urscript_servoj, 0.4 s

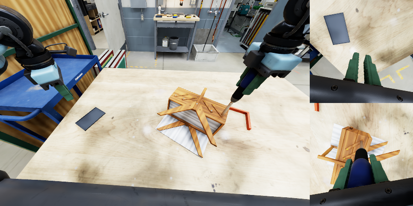R joints 149 51 -105 102 -69 96 139, 485 -283 323, -1 -1 -100, -100 1 1, 34. L joints 125 64 -79 111 -80 105 -2, 451 337 282, 0 0 -100, -77 -64 0, 12. Torso joints 402. Base. Head 3 48. Camera 194 4 545, 67 4 -74, 5 -100 0
servoj([2.5933, 0.8897, -1.8319, 1.7717, -1.2058, 1.6809, 2.4284]) # right
rq_move(176) # right
servoj([2.1841, 1.1201, -1.3828, 1.9364, -1.3933, 1.8399, -0.0270]) # left
rq_move(228) # left
set_torso([0.402])
set_base([0.000, 0.000, 0.0000])
set_head([0.0546, 0.8349])

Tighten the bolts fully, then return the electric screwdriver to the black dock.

servoj([2.6016, 0.8936, -1.8640, 1.7832, -1.2077, 1.6489, 2.4243]) # right
rq_move(199) # right
servoj([2.1871, 1.1183, -1.3813, 1.9336, -1.3920, 1.8428, -0.0273]) # left
set_torso([0.401])
